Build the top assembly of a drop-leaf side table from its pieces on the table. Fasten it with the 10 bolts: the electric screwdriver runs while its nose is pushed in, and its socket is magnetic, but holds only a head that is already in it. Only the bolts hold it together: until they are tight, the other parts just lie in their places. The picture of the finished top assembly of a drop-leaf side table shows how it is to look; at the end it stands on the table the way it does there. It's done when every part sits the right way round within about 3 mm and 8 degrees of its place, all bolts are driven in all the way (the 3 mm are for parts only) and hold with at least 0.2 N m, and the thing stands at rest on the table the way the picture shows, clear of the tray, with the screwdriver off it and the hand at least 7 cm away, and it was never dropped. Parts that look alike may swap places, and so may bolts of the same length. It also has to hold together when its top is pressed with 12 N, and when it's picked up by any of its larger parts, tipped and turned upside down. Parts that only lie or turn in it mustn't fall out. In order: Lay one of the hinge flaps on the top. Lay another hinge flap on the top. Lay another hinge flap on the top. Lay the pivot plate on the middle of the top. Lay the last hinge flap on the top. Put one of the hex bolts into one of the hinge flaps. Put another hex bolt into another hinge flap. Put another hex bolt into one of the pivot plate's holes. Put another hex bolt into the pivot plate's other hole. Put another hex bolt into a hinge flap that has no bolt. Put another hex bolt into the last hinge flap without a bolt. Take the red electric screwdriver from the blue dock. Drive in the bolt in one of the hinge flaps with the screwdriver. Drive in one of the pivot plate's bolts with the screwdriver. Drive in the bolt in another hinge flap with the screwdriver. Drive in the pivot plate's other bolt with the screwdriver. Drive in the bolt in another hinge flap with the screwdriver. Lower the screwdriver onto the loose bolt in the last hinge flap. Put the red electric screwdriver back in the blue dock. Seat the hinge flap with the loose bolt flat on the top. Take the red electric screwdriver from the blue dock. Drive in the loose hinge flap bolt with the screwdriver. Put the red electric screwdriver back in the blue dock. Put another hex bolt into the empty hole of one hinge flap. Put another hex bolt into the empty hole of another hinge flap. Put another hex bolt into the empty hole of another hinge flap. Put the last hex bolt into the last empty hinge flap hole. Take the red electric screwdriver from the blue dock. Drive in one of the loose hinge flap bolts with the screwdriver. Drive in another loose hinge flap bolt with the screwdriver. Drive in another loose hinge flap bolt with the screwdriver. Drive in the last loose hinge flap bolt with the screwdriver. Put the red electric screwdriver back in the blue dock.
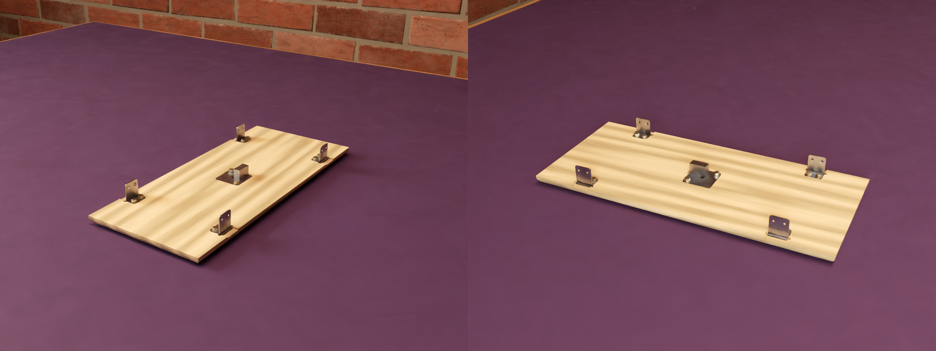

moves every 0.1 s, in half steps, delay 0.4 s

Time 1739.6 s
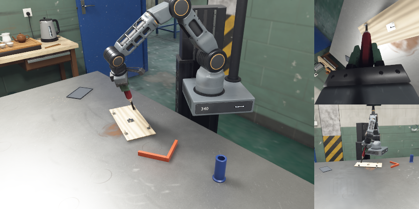C526 R461627555514589543508542410029e520536559

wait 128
R500496500
hold
R500494500
R501492498
R501492498
R501492498
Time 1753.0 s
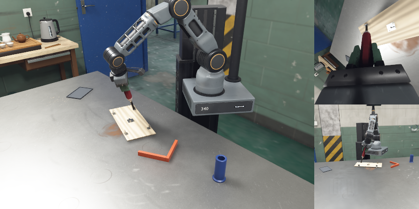C526 R460627555514589543508542410029e520536559

R500494497
hold
R500498500
hold
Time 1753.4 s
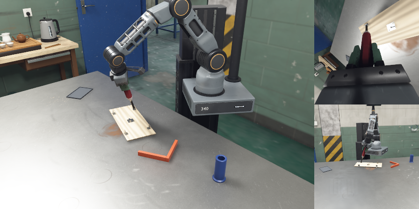C526 R461626555514589543508542410029e520536559

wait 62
R501496498
R501492498
R501486498
R504474495500498500500
R511462491500496500500
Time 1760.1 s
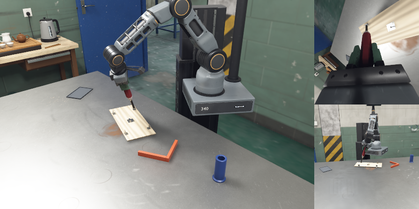C526 R461625555514589543508542410029e521536559

R529466469497486500500
R548476444494476500500
R561480429492472501500
R564480423492470501500
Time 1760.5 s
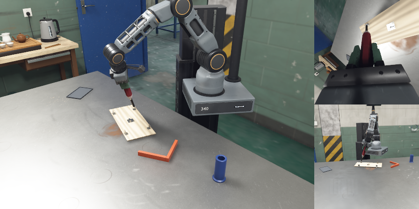C526 R461621554513589543509542410029e523534559

R562480424492470501500
R564480426490470499500
R565476427490472499500
R564472423491472498500
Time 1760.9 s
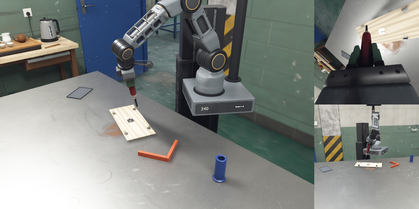C526 R472616542505591540524538411029e535528558

R565472421491470498500
R565472424491470498500
R567474428490472497500
R566474430490472497500
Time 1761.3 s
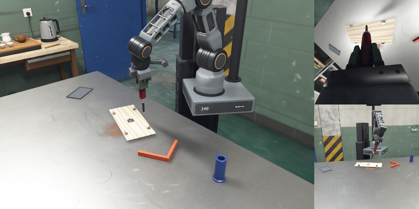C526 R485612526497594534543532416029e544525558

R564476429490470497500
R565478424491470495500
R567480423491472495500
R569480422493472496500
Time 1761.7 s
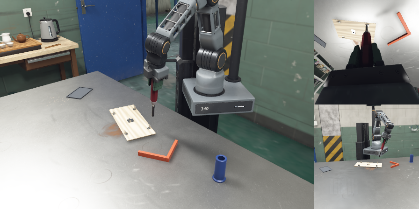C526 R498607512492596527559526424029e550524558

R568480424491472495500
R567478423492470493500
R565478419492470493500
R566476414492472493500
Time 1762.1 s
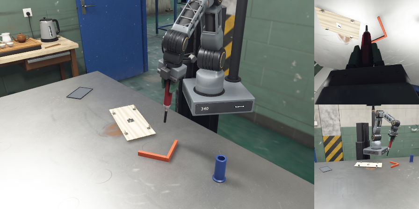C526 R514602494490598518577519439029e554524556

R569478417492472493500
R568480424492472493500
R568478427494470492500
R567476425494472492500
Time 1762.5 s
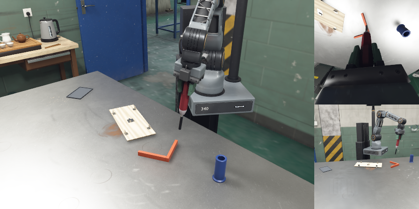C526 R528598477491599510589513457029e556526549

R563478430494474492500
R553480438494476492500
R539486455495482493500
R526492470497488497500
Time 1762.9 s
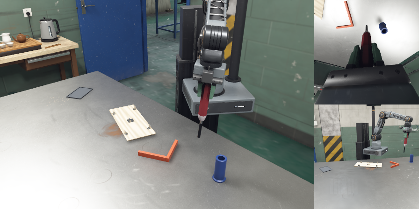C526 R543593460495600504597506476029e559530539

R515494486498494499500
hold
hold
hold
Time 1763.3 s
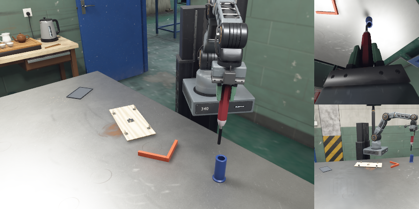C526 R553590449499600500600501491029e561534532

hold
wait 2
R500498500
hold
hold
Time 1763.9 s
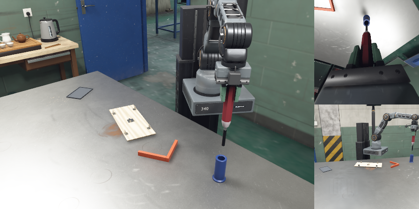C526 R555590447500600500600500493029e561534532

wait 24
R498502499
R497508497
R497520497
R500532497
R500540500
R500546500
R499546502
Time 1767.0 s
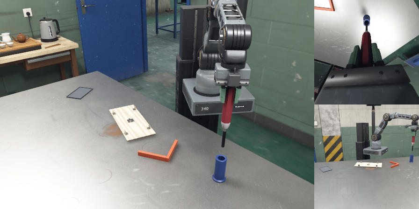C526 R554592447500600500600500493029e560534531

R499548504
R497546503
R497546500
R497544500
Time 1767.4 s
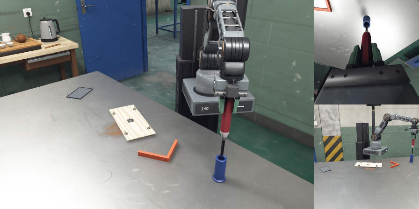C526 R554602447500600500600500493029e560535530

R500540503
R500536503
R500536500
R498528499
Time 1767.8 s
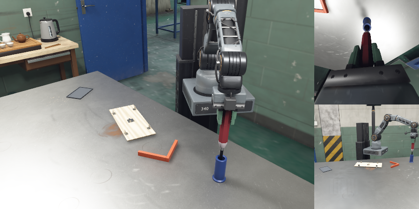C526 R554612447500600500600500493029e560537528

R498514499
R498504499
hold
hold
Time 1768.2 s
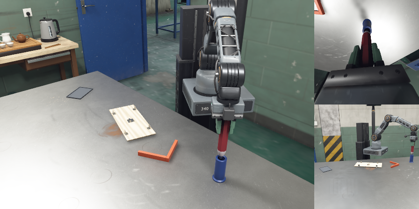C526 R554620447500600500600500493029e560538526

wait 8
R502498501
R504500501
R506502500
R503504500
R502506501
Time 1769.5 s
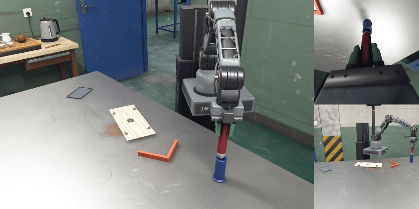C526 R554622447500600500600500493029e560539525

R500508503
R500508503
R500508500
R502510501
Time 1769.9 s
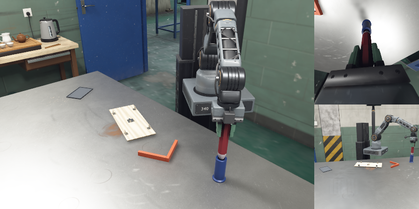C526 R554622447500600500600500493029e560539525

R503508500
R501506498
R501498498
hold
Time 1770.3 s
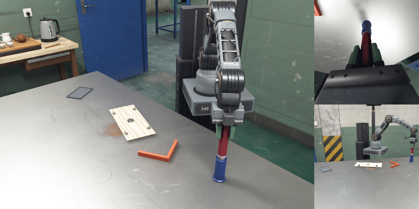C526 R554625447500600500600500493029e560540524

hold
hold
hold
hold
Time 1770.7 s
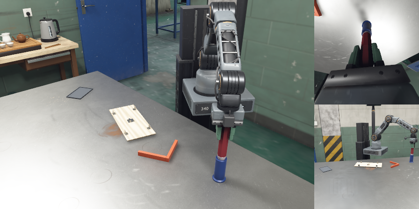C526 R554625447499600500600501493029e560540524

hold
hold
hold
hold
hold
R501500498498500499522
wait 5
R500500500
hold
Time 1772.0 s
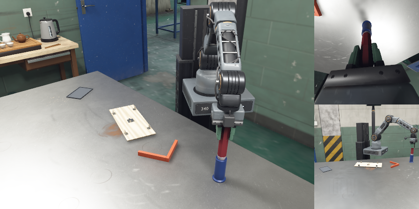C526 R555625447499600500600501493036e560540524

R500496500
R499488502
R500472503
R500452503
R502438501
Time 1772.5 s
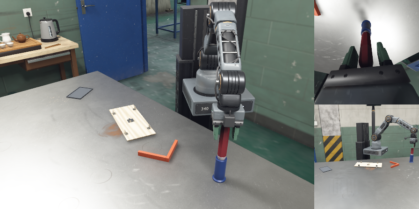C526 R555625447500600500600500493051e560540524

R500430500
R501432498
R501448498
R500472500
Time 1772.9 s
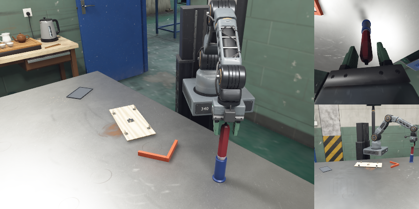C526 R555618447500600499600500493051e560537527

R500488500
hold
hold
hold
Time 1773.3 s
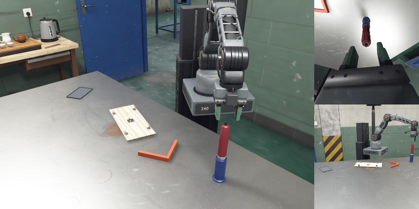C526 R555605447500600500600500493051e561535530

hold
hold
hold
hold
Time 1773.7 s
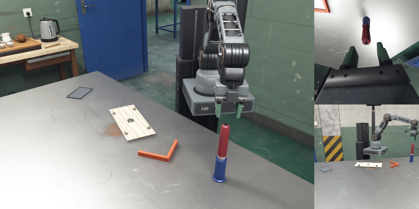C526 R555604447500600500600500493051e561535530

hold
hold
hold
hold
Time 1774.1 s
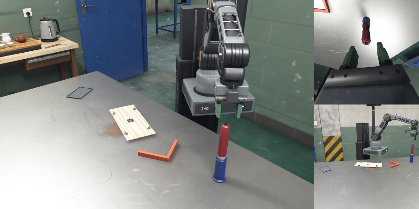C526 R555604447500600500600500493051e561535530

hold
hold
hold
hold
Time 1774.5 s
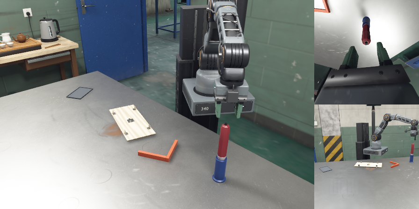C526 R555604447500600500600500493051e561535530

done
